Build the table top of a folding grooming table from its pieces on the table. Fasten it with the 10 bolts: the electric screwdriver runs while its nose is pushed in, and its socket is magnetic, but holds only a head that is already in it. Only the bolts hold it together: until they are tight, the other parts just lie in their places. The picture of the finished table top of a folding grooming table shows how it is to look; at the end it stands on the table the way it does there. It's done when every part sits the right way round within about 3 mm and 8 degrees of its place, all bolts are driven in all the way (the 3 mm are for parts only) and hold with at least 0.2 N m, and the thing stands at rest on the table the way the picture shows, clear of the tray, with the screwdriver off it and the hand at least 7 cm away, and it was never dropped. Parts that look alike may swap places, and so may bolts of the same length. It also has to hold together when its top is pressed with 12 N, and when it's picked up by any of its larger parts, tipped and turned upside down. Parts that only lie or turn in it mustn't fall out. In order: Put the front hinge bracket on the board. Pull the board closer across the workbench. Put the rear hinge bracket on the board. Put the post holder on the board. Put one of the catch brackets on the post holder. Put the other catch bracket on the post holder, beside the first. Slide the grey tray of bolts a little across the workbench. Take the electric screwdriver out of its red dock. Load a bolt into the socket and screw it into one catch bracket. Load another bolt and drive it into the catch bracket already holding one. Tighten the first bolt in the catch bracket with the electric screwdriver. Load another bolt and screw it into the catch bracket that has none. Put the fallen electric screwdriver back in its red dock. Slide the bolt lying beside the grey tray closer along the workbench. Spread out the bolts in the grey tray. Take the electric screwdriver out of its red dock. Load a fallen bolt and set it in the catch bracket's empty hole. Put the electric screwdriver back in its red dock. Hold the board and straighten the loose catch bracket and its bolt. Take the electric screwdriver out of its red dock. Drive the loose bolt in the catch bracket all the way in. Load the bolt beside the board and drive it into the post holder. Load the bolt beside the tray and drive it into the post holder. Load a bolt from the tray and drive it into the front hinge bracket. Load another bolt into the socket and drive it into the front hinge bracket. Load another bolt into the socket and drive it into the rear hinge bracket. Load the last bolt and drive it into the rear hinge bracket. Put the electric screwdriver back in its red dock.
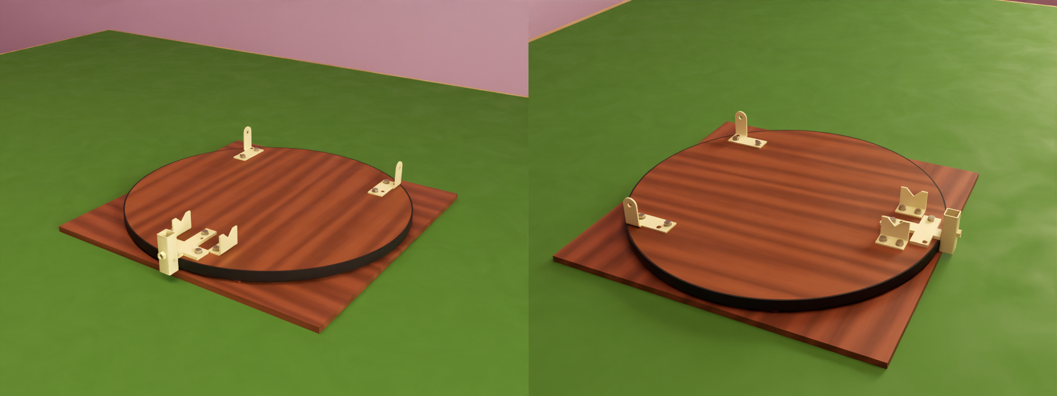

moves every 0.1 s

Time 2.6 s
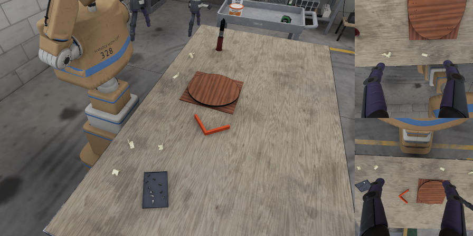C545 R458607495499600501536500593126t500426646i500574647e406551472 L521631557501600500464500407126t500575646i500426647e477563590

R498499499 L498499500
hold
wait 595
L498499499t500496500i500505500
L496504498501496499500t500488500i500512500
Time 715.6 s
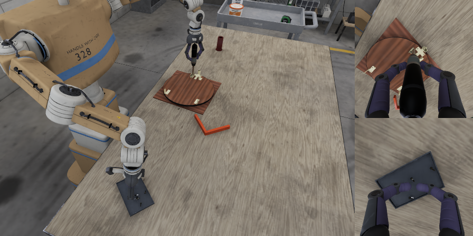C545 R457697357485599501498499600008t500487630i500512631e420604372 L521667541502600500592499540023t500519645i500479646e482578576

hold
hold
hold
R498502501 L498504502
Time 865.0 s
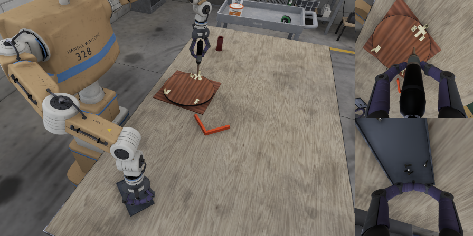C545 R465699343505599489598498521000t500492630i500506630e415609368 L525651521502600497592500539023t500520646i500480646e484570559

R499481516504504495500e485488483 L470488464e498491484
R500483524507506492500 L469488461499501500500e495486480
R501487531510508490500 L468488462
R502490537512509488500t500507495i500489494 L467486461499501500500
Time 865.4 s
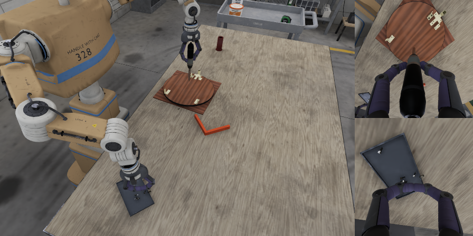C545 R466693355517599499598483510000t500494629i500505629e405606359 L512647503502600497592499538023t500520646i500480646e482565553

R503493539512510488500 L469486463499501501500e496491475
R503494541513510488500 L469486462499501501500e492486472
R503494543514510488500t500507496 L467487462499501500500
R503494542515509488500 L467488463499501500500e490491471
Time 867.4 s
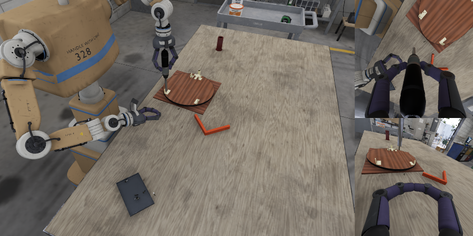C545 R476680446578523559563482424000t500494629i500505629e380646368 L484636468502600494594501535023t500520646i500480646e473556526

R505494543519501494500
R506494540517500495500
R508496535515500496500
R512497530511500497500e515513529
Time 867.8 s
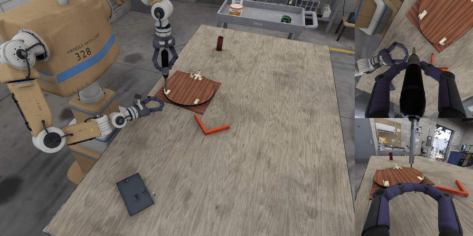C545 R480678462579503562562498422000t500494629i500505629e383656383 L484636468502600494594501535023t500520646i500480646e473556526

R514498524506500498500
R513498518503500498500
R509499511
R505498506500500500500
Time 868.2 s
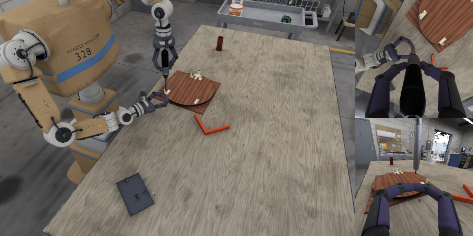C545 R485678469578498562562500422000t500494629i500505629e388659391 L484636468502600494594501535023t500520646i500480646e473556526

hold
hold
L499498501
hold
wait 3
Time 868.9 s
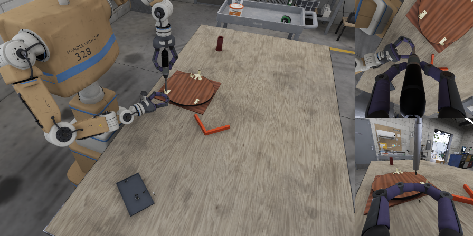C545 R485678469578498562562500422000t500494629i500505629e389659392 L485636468502600494594501535023t500520646i500480646e473556526

hold
hold
hold
hold
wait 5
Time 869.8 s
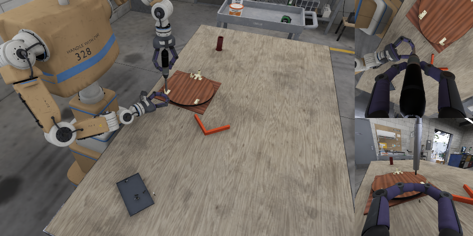C545 R485678469578498562562500422000t500494629i500505629e389659392 L485636468502600494594501535023t500520646i500480646e473556526

hold
hold
hold
hold
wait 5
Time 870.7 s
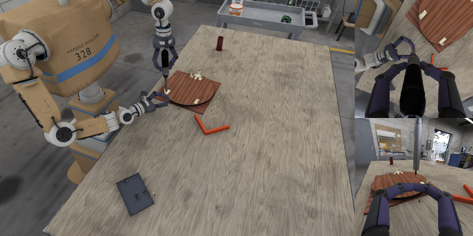C545 R485678469578498562562500422000t500494629i500505629e389659392 L485636468502600494594501535023t500520646i500480646e473556526

hold
hold
hold
hold
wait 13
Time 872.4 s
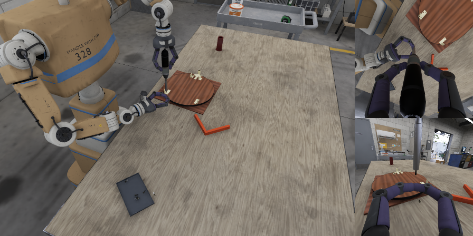C545 R485678469578498562562500422000t500494629i500505629e389659392 L485636468502600494594501535023t500520646i500480646e473556526

hold
hold
hold
hold
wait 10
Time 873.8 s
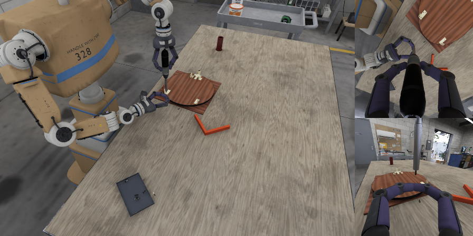C545 R485678469578498562562500422000t500494629i500505629e389659392 L485636468502600494594501535023t500520646i500480646e473556526

hold
hold
hold
hold
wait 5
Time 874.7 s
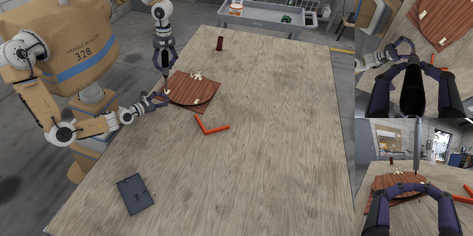C545 R485678469578498562562500422000t500494629i500505629e389659392 L485636468502600494594501535023t500520646i500480646e473556526

hold
hold
hold
hold
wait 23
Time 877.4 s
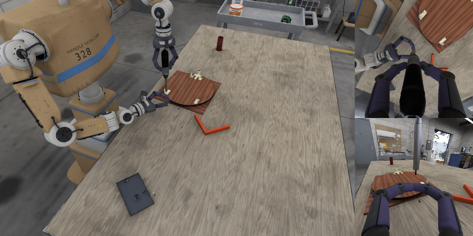C545 R485678469578498562562500422000t500494629i500505629e389659392 L485636468502600494594501535023t500520646i500480646e473556526

hold
hold
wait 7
Rt500505496i500491494
Rt500500499i500498498
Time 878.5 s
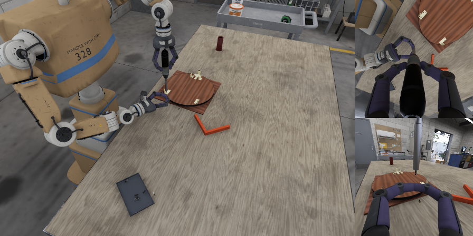C545 R485678469578498562562500422000t500494629i500505629e389659392 L485636468502600494594501535023t500520646i500480646e473556526

Rt500494501i500506501
Rt500493501i500508501
hold
Ri500504501
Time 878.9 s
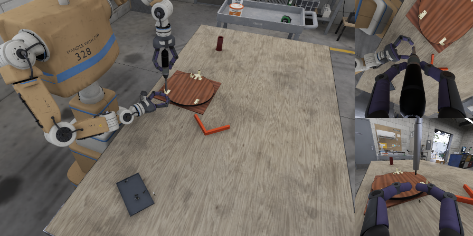C545 R485678469578498562562500422007t500487630i500511630e389659392 L485636468502600494594501535023t500520646i500480646e473556526

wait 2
R499499500
hold
R498499500
R497498499t500499500i500501500
R494498497t500488500i500513500
R491498494t500481501i500519500
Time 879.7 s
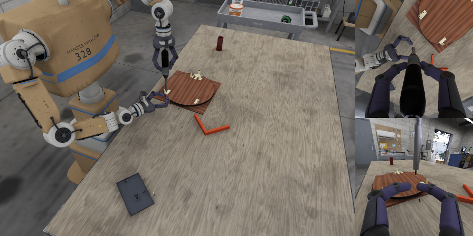C545 R484678468578499562562500422013t500484630i500514631e388659391 L485636468502600494594501535023t500520646i500480646e473556526

R487498492
R485498490
R486499491
R489499493
